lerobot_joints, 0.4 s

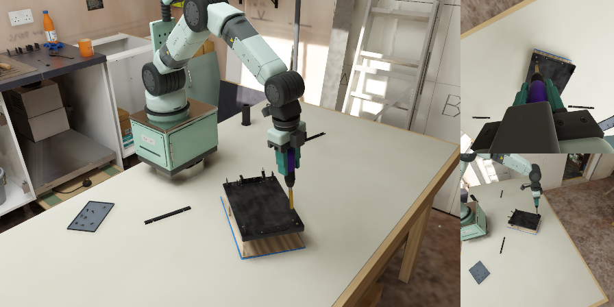R joints 8 41 -1 81 7 56 -3, 569 -96 267, 5 8 -100, -16 -98 -9, 34. Camera 1074 -875 838, -59 64 -50, 75 66 -3
{"j1.pos": 8.3, "j2.pos": 41.5, "j3.pos": -0.6, "j4.pos": 80.7, "j5.pos": 7.0, "j6.pos": 56.1, "j7.pos": -3.0, "grip.pos": 37}

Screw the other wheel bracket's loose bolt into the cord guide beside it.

{"j1.pos": 8.1, "j2.pos": 42.2, "j3.pos": -0.8, "j4.pos": 80.8, "j5.pos": 7.2, "j6.pos": 55.1, "j7.pos": -2.3, "grip.pos": 26}
